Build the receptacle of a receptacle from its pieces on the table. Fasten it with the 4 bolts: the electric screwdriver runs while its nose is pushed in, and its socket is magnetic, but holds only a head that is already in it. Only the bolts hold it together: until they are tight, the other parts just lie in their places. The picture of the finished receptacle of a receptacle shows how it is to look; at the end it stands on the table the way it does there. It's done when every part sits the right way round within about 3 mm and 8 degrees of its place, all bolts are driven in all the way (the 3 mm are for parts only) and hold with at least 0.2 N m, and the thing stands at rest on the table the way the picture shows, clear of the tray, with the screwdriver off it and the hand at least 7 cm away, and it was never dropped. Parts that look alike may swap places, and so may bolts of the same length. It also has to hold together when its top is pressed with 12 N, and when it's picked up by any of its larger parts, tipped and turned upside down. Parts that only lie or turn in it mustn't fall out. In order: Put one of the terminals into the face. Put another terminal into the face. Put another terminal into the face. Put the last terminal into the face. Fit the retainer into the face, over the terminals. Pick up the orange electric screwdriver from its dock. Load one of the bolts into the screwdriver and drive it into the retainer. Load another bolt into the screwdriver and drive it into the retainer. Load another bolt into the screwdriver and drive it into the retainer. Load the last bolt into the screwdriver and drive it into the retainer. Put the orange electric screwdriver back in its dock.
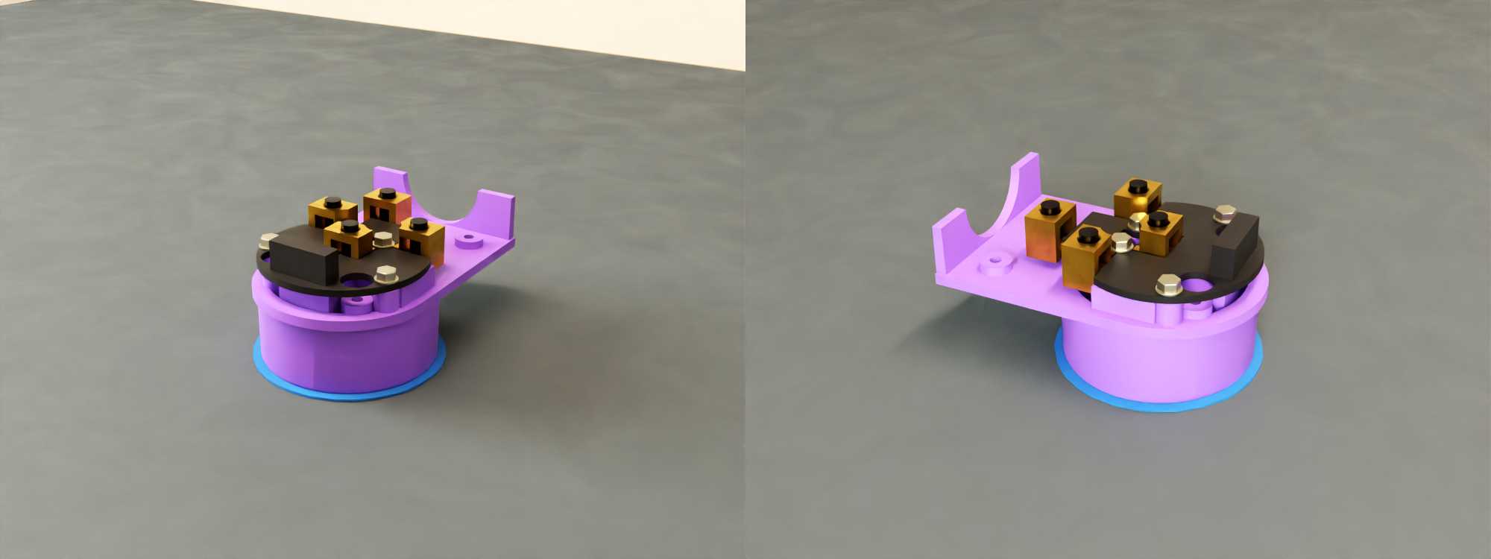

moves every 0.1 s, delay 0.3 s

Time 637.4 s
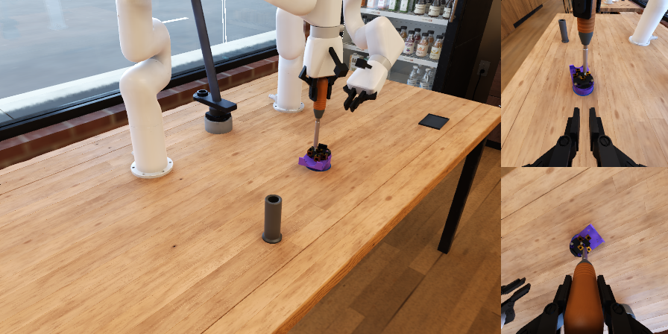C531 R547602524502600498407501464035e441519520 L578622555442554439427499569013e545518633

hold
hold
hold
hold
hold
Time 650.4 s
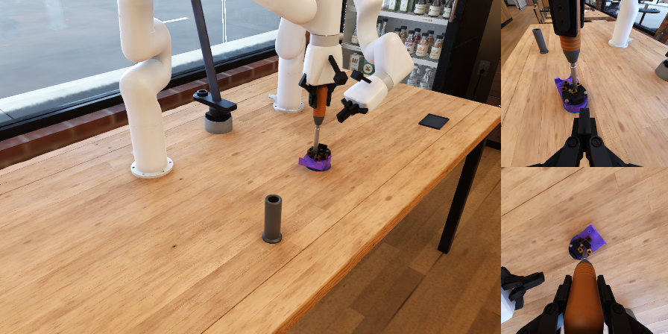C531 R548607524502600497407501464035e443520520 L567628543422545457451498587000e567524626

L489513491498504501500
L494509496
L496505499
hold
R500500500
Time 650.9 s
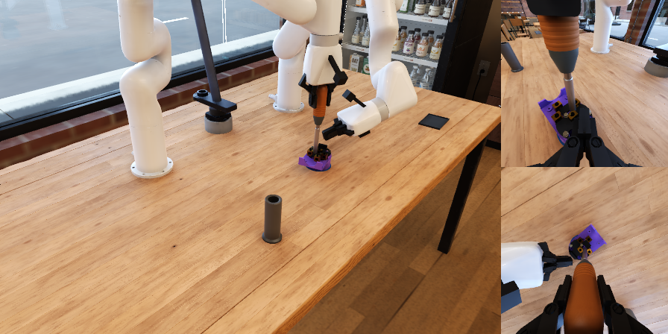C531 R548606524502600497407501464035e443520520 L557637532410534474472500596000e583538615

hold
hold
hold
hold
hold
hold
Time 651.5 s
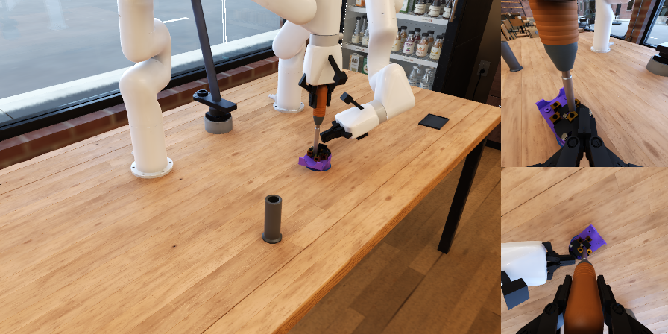C531 R548606524502600497407501464035e443520520 L556638532410534473472500596000e583538614

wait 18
L500502499
L499504499
L499505499
L499505499
L500505500
L500504500
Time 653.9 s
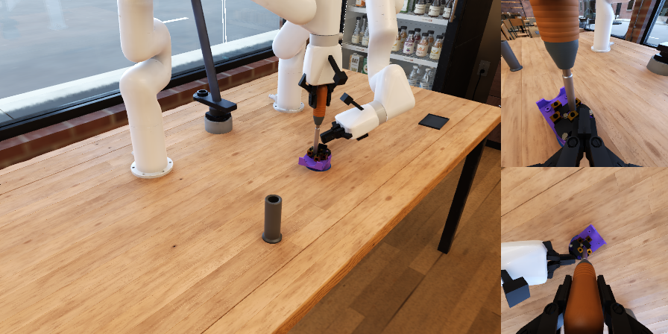C531 R548606524502600497407501464035e443520520 L556639532410535473472500596000e583538614

hold
L500503500
L500502500
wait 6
Le504502503
hold
hold
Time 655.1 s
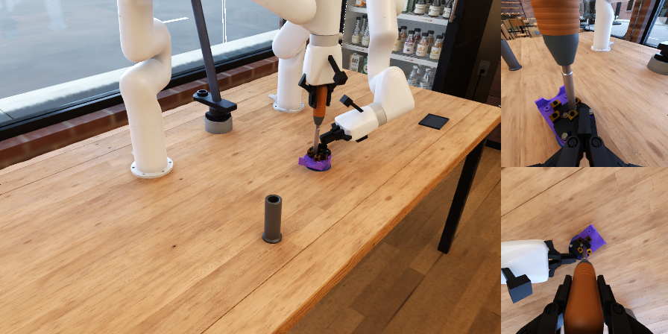C531 R548606524502600497407501464035e443520520 L556640531410534474472500596000e584539614

L500501500
hold
L500502500
L500503500
hold
L500502500
R500499500
R500498500
R501495500
R501491500
R501485500
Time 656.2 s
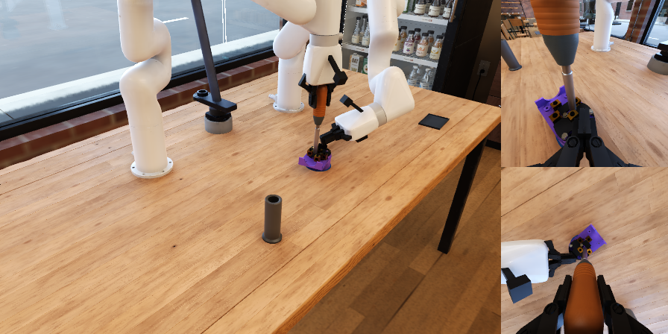C531 R548606524502600497407501464035e443520520 L556640531410534474472500596000e585540615

R501483499
R500480499
R500475499
R501473499
R500480499
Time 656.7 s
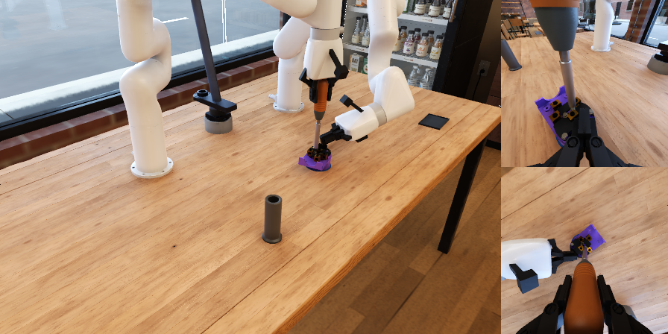C531 R548602524502600498407501464035e442519520 L556640531410534474472500596000e585540615

R500489500
hold
hold
hold
R500499500
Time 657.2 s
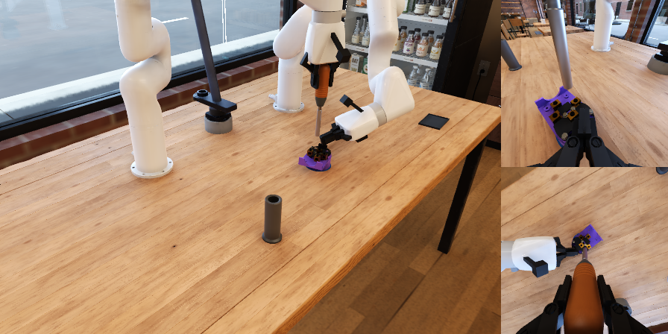C531 R548592524502600498407501464035e440519520 L556640531410534474472500596000e585540615

hold
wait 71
R498498496 L500501501
R495498489 L501499501500500500540
R490496477 L505494502501500500540
R485495466 L511488502500500500540
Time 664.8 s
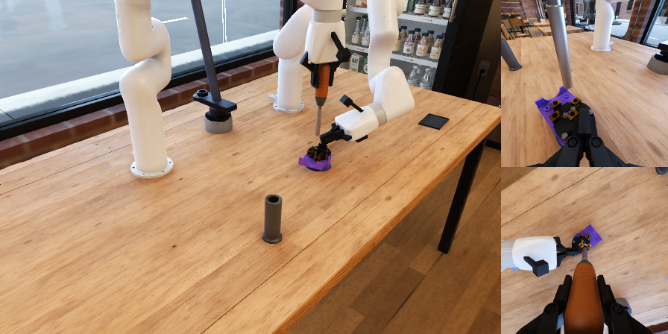C531 R548592524502600498407501464035e440519520 L556640531410534474472500596000e585540615

R481492457 L518482504500500499540
R479492452 L522480507500500500540
R478491449 L527477507500500500535
R479491449 L528477508
R478492448 L527477507
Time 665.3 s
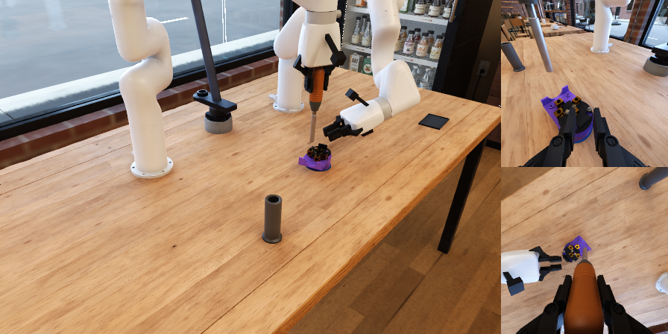C531 R541590508502600498407501464035e434518520 L561634533410535474472500596029e584538617

R478493450 L525481507
R478493448 L520485505
R478492449 L513490503
R478491451 L505496502
R477491451
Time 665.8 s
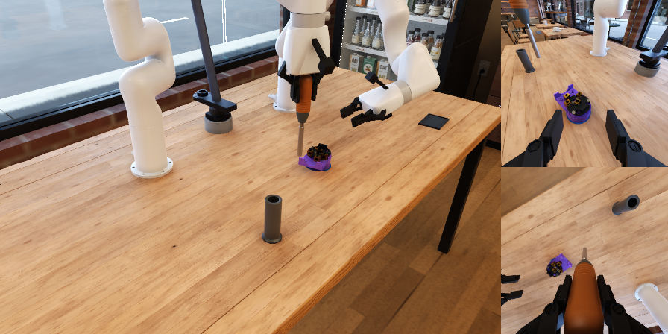C531 R529586481502600498407501464035e428517520 L575623537410535473471500596059e583535621

R477491450
R479492452 L500500500
R481495457
R484501466
R490503478
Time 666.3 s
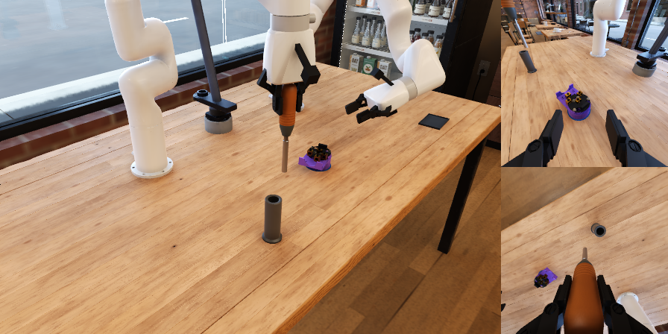C531 R517582455502600498407501464035e428517518 L577621538410535474472500596059e583535622

R495504488
R499503496
hold
hold
hold
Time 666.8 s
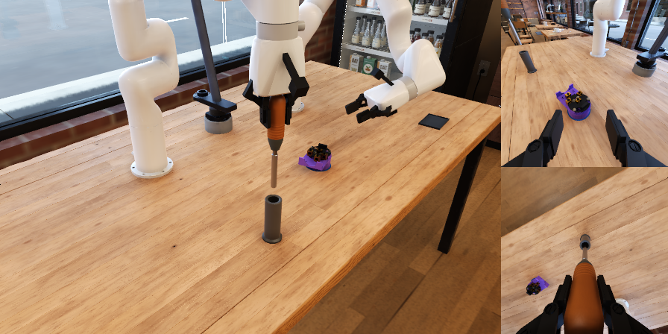C531 R511583442502600498407501464035e430518514 L577621538410534474472500596059e583535622

hold
hold
R500499500
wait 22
R500501500
R501505499
R501513499
R501521499
R500530500
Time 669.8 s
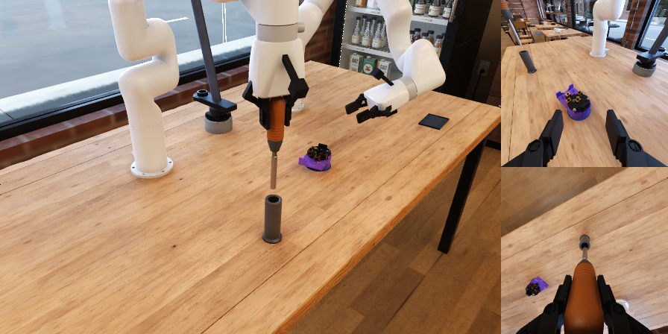C531 R511583441502600498407501464035e430518514 L577621538410534474472500596059e583535622

R499536500
R499538500
R500538499
R500535499
R500528500
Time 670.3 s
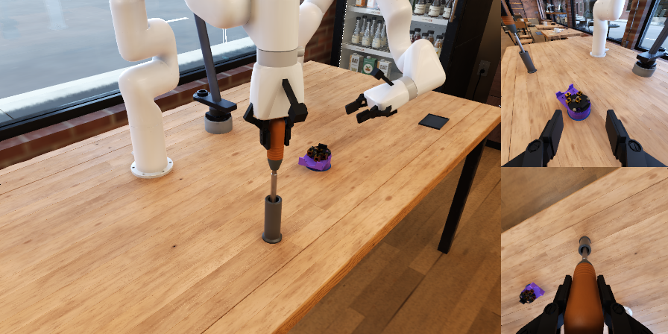C531 R511596441501600498407501464035e432518513 L577621538410534474472500596059e583535622

R501518500
R501510501
R501504501500500500500
hold
hold
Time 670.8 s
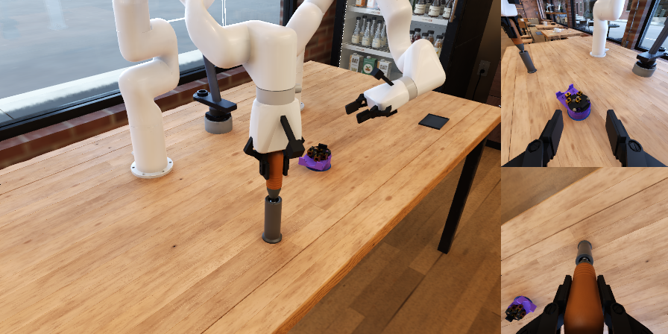C531 R511613441502600498407501464035e435519510 L577621538410534474472500596059e583535622

hold
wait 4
R500500499
R500501499
R499503500
R499503500
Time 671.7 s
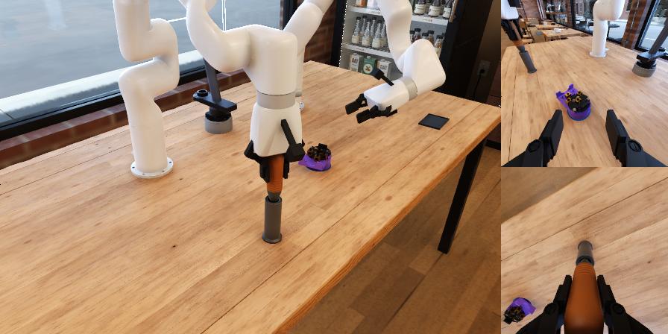C531 R511614441502600498407501464035e436519510 L577621538410534474472500596059e583535622

R500504500
R501504500
R500505500
R500498500
hold
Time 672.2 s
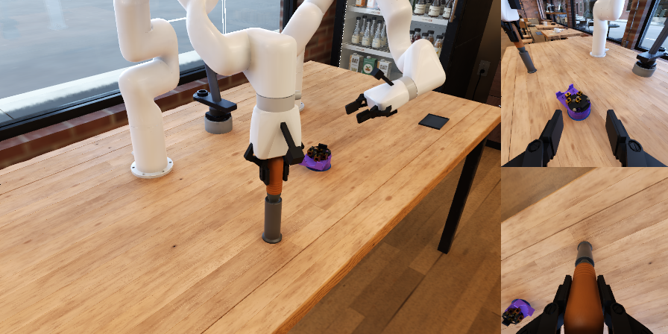C531 R511616441502600498407501464035e436519510 L577621538410534474472500596059e583535622

hold
hold
hold
hold
hold
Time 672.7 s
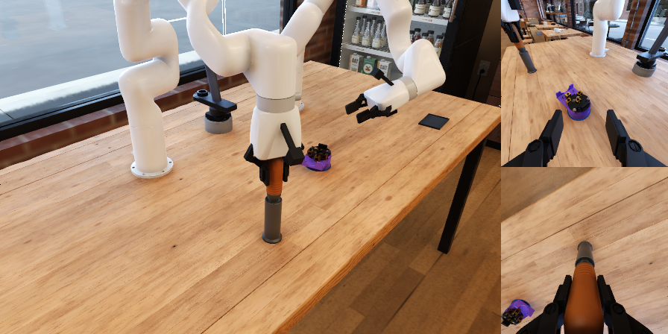C531 R511616441502600498407501464035e436519510 L577621538410534474472500596059e583535622

hold
hold
hold
R500500500500500500521
hold
hold
R500501500
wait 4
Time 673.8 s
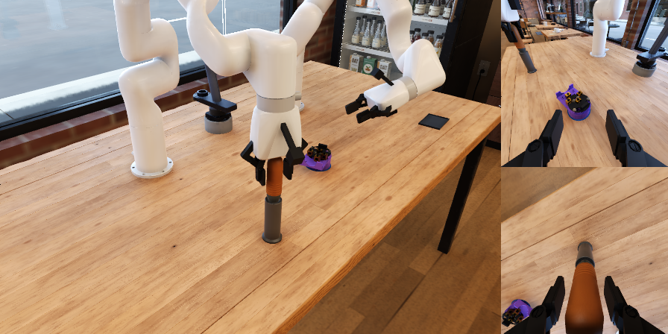C531 R511616441502600498407501464057e436519510 L577621538410534474472500596059e583535622

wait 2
R500499500
R500495500
R500490500
R500481500
R500474500
R501467500
R500465500500500500519
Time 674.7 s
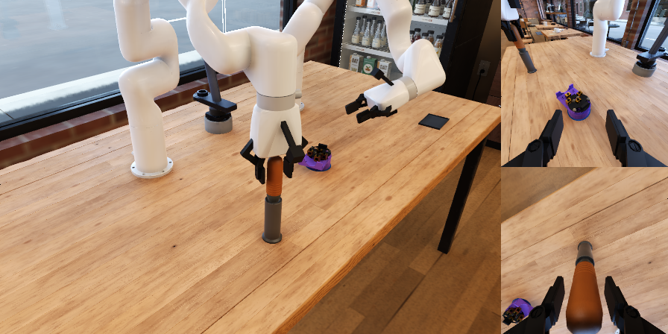C531 R511614441502600498407501464056e436519510 L577621538410534474472500596059e583535622

R500467500500500500500
R500472500
R500482501
R501488500
R500496500
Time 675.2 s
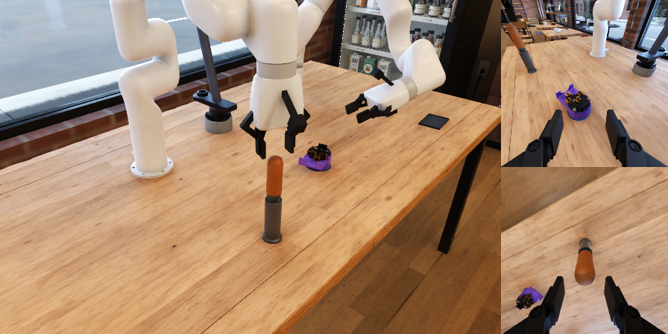C531 R511598441502600497407501464056e432518513 L577621538410534474472500596059e583535622

hold
hold
hold
hold
hold
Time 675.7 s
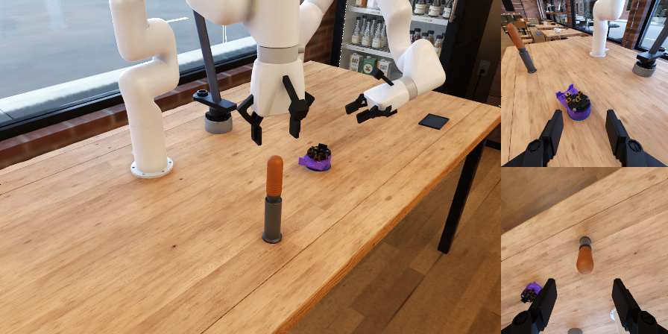C531 R511593441502600498407501464075e432518513 L577621538410534474472500596059e583535622

hold
hold
hold
hold
hold
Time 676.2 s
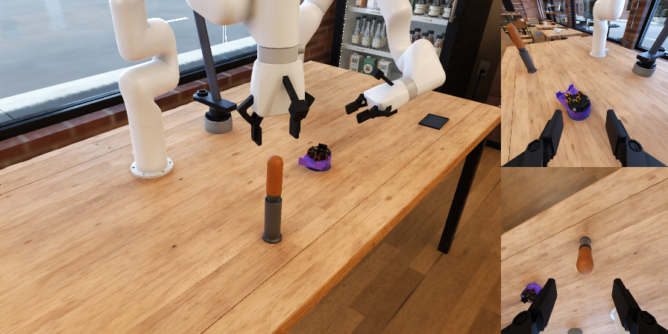C531 R511593441502600498407501464075e432518513 L577621538410534474472500596059e583535622

hold
hold
hold
hold
hold
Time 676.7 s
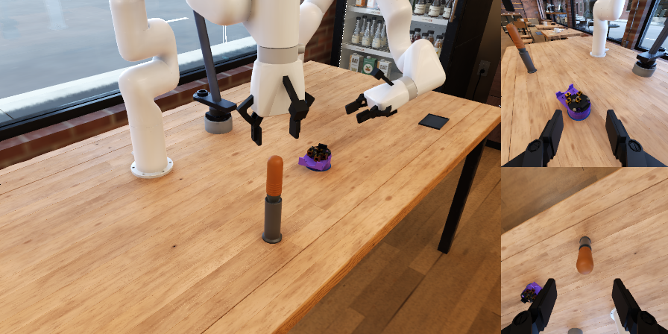C531 R511593441502600498407501464075e432518513 L577621538410534474472500596059e583535622

done
